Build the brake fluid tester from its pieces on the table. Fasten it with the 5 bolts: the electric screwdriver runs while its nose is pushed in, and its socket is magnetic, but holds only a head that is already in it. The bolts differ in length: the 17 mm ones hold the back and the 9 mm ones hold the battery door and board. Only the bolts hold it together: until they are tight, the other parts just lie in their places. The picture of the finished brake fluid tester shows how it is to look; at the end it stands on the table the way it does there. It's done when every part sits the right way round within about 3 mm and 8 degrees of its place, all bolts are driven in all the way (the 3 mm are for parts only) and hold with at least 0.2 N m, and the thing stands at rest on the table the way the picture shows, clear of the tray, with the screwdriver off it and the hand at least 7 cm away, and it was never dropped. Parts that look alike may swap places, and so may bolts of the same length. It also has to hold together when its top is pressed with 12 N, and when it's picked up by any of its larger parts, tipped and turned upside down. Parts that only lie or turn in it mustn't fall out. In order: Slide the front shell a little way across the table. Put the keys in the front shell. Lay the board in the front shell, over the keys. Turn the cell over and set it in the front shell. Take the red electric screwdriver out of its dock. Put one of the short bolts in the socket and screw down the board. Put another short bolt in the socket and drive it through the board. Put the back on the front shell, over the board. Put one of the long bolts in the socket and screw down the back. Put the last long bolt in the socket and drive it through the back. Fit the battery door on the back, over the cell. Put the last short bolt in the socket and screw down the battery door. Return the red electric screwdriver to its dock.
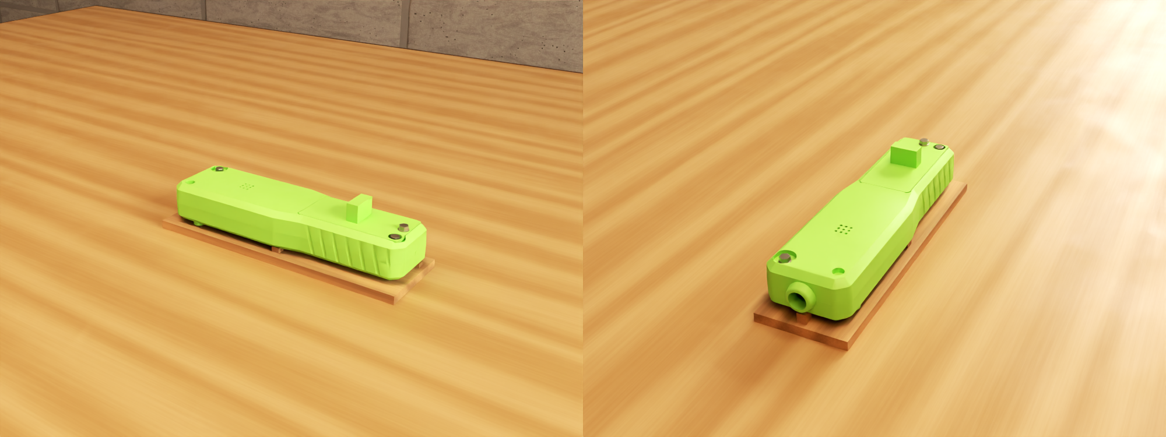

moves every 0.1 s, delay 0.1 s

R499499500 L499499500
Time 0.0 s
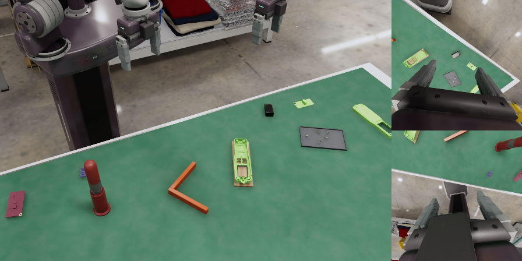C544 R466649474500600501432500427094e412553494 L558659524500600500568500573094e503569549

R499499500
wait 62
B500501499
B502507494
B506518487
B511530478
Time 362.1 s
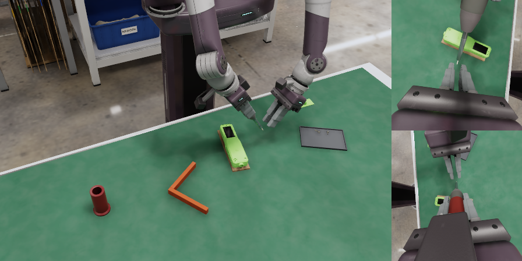C544 R540685464548584524547498412032e496586496 L560706473451584476456500590016e581596517

hold
L500499501
hold
hold
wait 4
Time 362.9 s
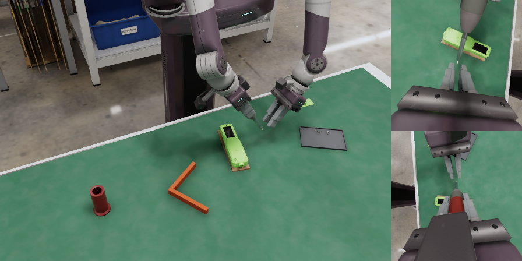C544 R540685464548584524547498412032e496586496 L560706473451584476456500590016e581595517

hold
hold
hold
hold
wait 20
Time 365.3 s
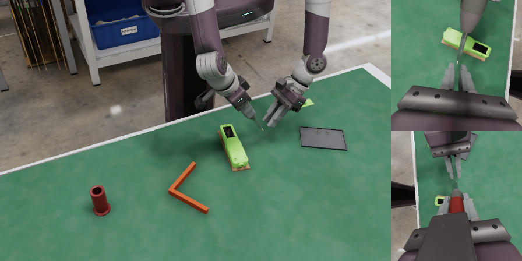C544 R540685464548584524547498412032e496586496 L560706473451584476456500590016e581595517

R499499501500500501500 L498500499498501499500
R498499500500501503500 L496501497497503498484
R496500498500502507500 L493502494494506496500
R494501496500503511500 L490503491491509494500
R493501493499505515500 L486505489488512492500
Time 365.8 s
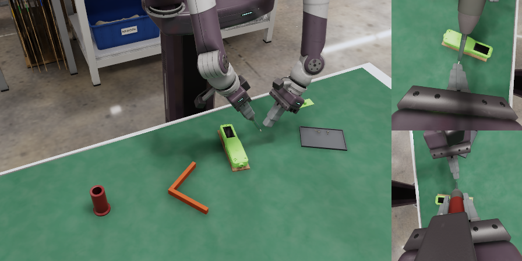C544 R539686464544587523546501411032e497585496 L558707472453584474460506592000e579596517

R492501490498507518500 L483507487486514491500
R492499485495509520500 L481508489486515490500
R493497482492510521500 L480507491486515489500e480506496
R495497481491509518500e516501501 L480506494485516488500
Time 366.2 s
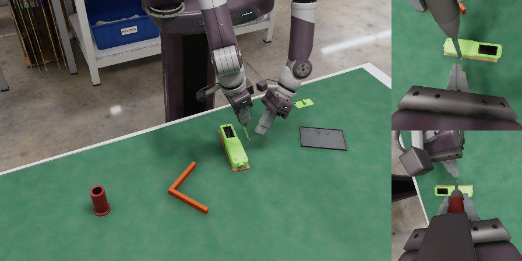C544 R536687459523596518536509407032e502584495 L551710466457585468481527595000e572599516

R498498482490508514500 L480506497486516488500
R500501487492507510500 L480507500487516488500e480507502
R502499489493505507500 L480504501487516488500
R501502495496502504500 L480506505488516488500
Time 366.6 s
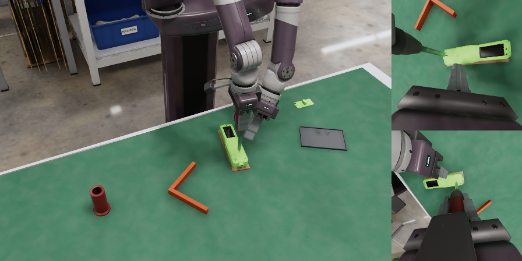C544 R535687451502600504523504403032e507584496 L543713464464584460509546588000e564601516

R501502498 L482504507488515489500
R500500501499500500500 L484502508490513490500
L488502508492511491500
L492502507495508494500
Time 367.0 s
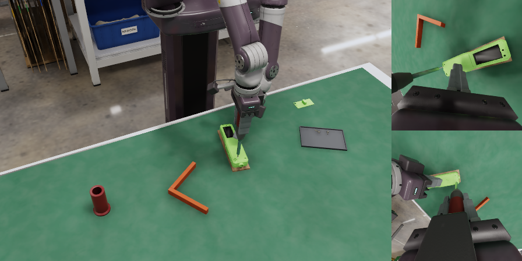C544 R535688450499600501521501402032e509585496 L535716466468582454535556575000e556604520

L495502506497505497500
L498500503498502499500
hold
hold
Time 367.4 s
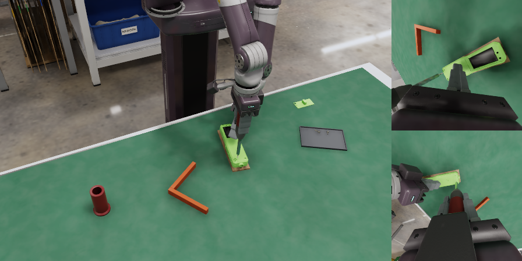C544 R535688450499600501521501402032e509585496 L532717468469582452544557569000e554605522

hold
hold
hold
hold
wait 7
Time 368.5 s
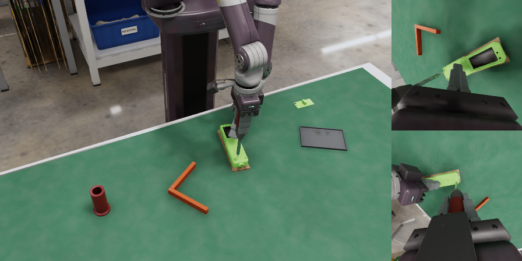C544 R535688450499600501521501402032e509585496 L532717468469582452544558569000e554605522

hold
hold
hold
hold
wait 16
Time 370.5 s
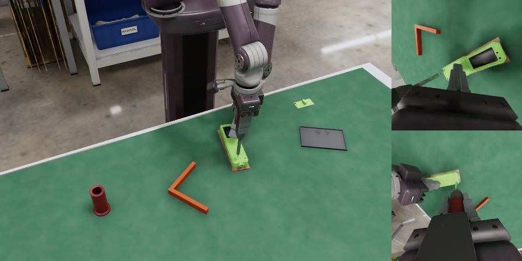C544 R535688450499600501521501402032e509585496 L532717468469582452544558569000e554605522

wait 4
R500499501 L500500501
R499500501 L499501501
R498501501 L499502501
R498503500 L500503501
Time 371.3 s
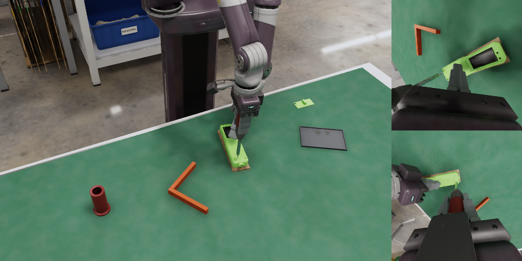C544 R535689450499600501521501402032e509585496 L532717468469582452544558569000e554605522

R497503500 L500504501
R497502500 L500505501
L500505502
L500505503
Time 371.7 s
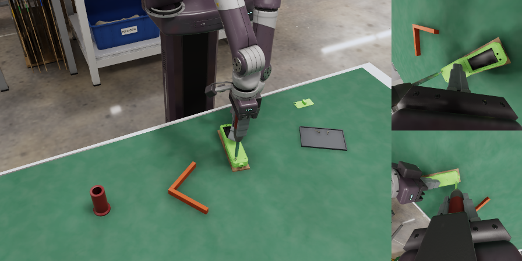C544 R533690449499600501521501402032e508587495 L532719468469582452544558569000e554607522

R500498501 L500504502
L500504501
L500503501
L500504501
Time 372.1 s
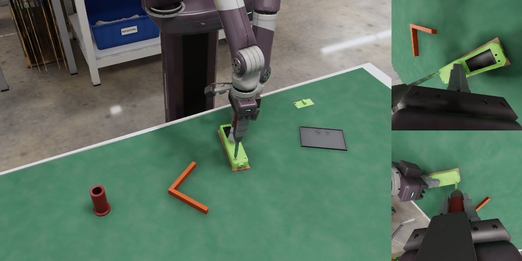C544 R533691449499600501521501402032e508587495 L532721468469582451544558569000e554609522

L500505501
hold
hold
hold
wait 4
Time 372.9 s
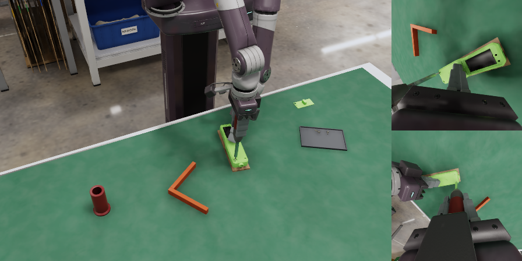C544 R533691449499600500521501402032e508587494 L532721468468581451544558568000e554609522

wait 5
R500499500
R500500500
R500501501
R500502501
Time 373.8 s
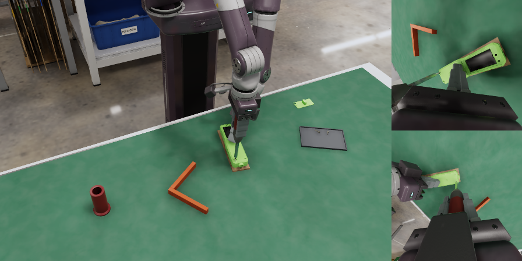C544 R533691449499600500521501402032e509587494 L532721468468581451544558568000e554609521

R500502501
R500501500
R500500501
hold
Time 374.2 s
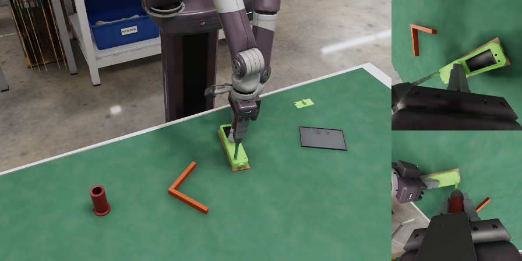C544 R533692449499600500521501402032e509588494 L532721468468581451544558568000e554609521

R500499501
hold
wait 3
R500499500
R499501500
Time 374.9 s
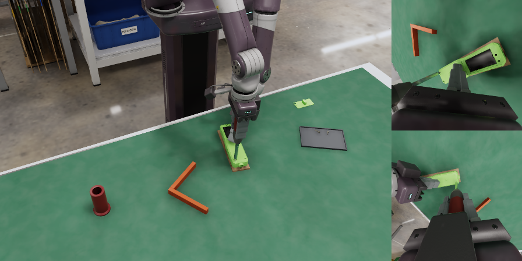C544 R533692449499600500521500402032e509588494 L532721468468581451544558568000e554609521

R499502500
R500503500
R500503500
R500503501
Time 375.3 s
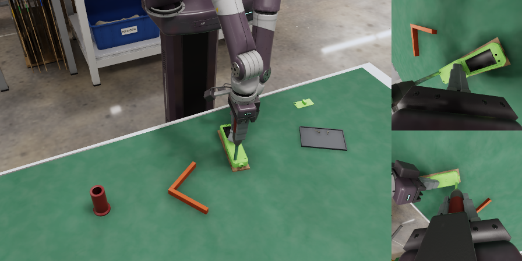C544 R533694449499600501521501402032e509589494 L532721468468581451544558568000e554609521

R500505501
R500505500
R500505500
hold
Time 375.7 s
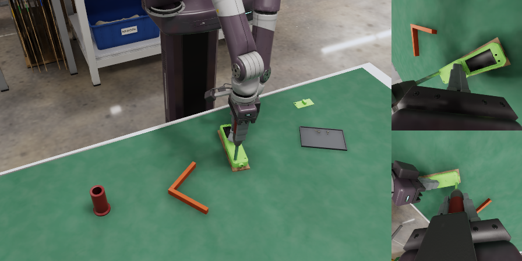C544 R533695449499600501521501402032e509590493 L532721468468581451544558568000e554610521

R500504501
R500504501
hold
hold
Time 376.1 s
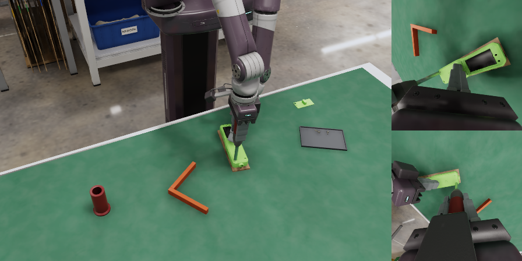C544 R533695449499600501521501402032e509590493 L532721468468581451544558568000e554610521

hold
R500504501
hold
R499504501
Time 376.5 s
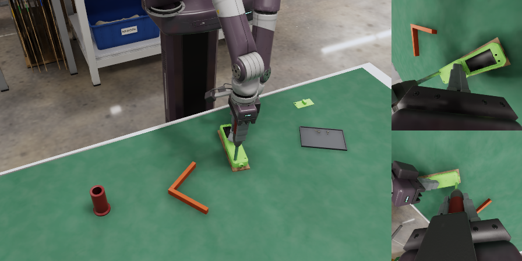C544 R533695449499600501521501402032e509590493 L532721468468581451544558568000e554610521

R499504500
hold
hold
R500504501
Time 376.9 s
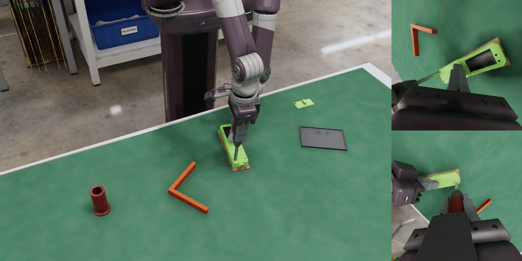C544 R533695449499600501521501402032e509590493 L532721468468581451544558568000e554610521

hold
hold
hold
R500505500
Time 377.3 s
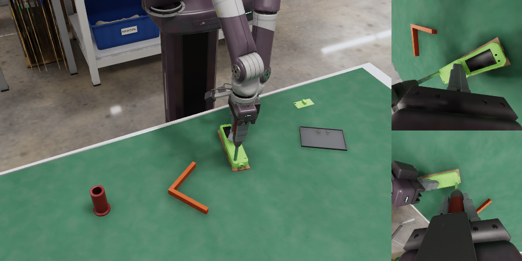C544 R533695449499600501521501402032e509590493 L532721468468581451544558568000e554610521

hold
hold
hold
hold
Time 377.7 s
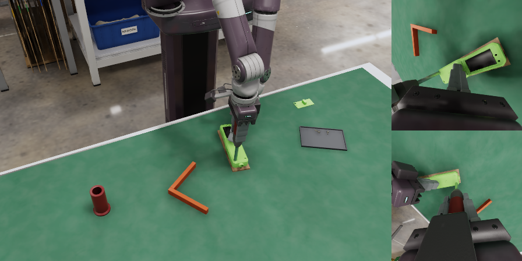C544 R533695449499600501521501402032e509591493 L532721468468581451544558568000e554610521

R499504501
hold
R500504501
hold
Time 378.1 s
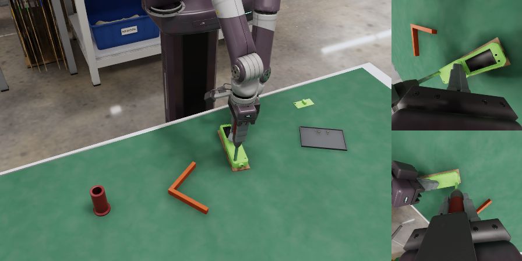C544 R533696449499600501521501402032e509591493 L532721468468581451544558568000e554610521

hold
R500504501
hold
hold
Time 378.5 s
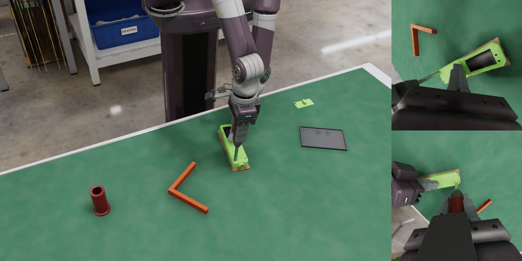C544 R533696449499600501521501402032e509591493 L532721468468581451544558568000e554610521

R500504501
hold
hold
R499505501
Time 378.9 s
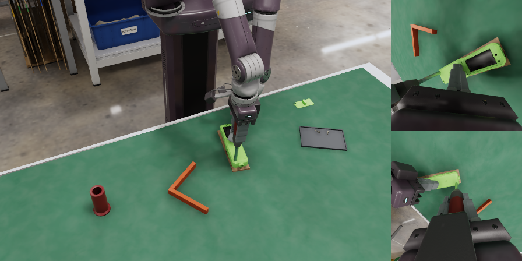C544 R533696449498600500521501402032e510591493 L532721468468581451544558568000e554610521

hold
R500504500
R500504500
hold
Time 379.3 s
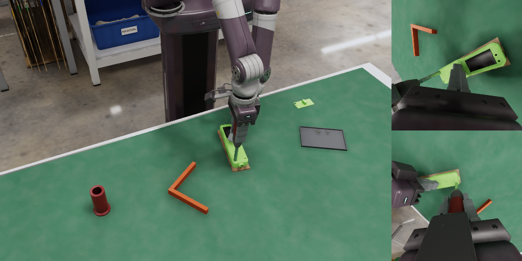C544 R533696449499600501521501402032e509591493 L532721468468581451544558568000e554610521

hold
hold
hold
hold
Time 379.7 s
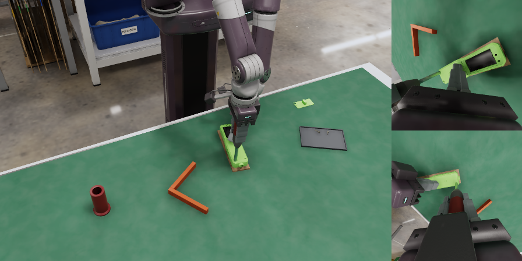C544 R533696449499600501521501402032e509591493 L532721468468581451544558568000e554610521

hold
hold
hold
hold
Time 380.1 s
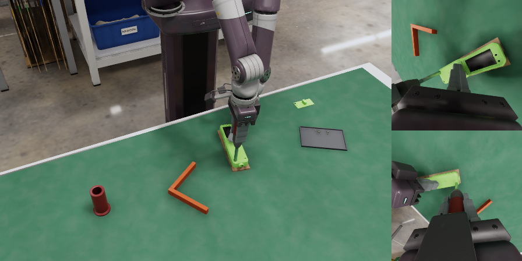C544 R533696449498600501521501402031e509591493 L532721468468581451544558568000e554610521

hold
hold
hold
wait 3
R500501501
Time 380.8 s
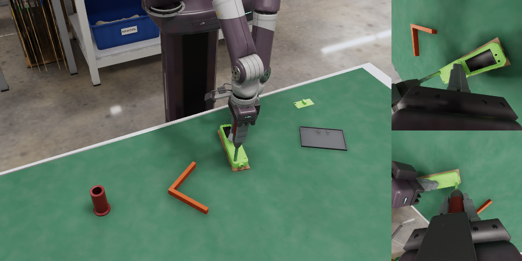C544 R533696449499600501521501402032e509591493 L532721468468581451544558568000e554610521

R500498501
R500494501
R500489501
R499482500
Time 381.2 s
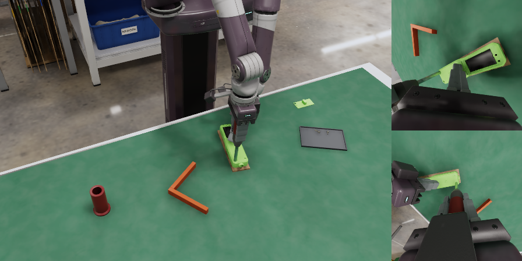C544 R533695449499600500521500402032e509590493 L532721468468581451544558568000e554609521

R499481501 L500504502
R500483501 L500503501
R500489500 L500499501
R500494500 L500495502
